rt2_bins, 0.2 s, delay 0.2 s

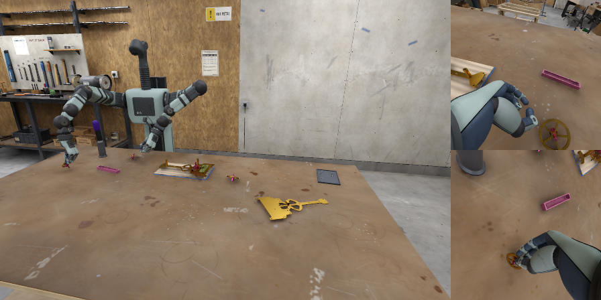R 623 -232 47, 5 -52 -85, 16 84 -51, 0, tips 13 34 104, 20 45 105, 4 43 105, -9 34 51. L 498 104 70, 4 -78 -63, -85 -36 38, 2, tips 15 -29 91, 15 -50 92, 5 -37 62, -9 -34 55. Base. Camera 1726 663 526, -94 -7 -34, -7 100 0

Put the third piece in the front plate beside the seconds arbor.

0 129 128 138 128 128 128 255 128 128 128 128 128 128 128 128 128 128 128 127 128 128 128 128 128 128 247 128 128 128 128 128 128 128 128 128 128 128 128 128 128 128
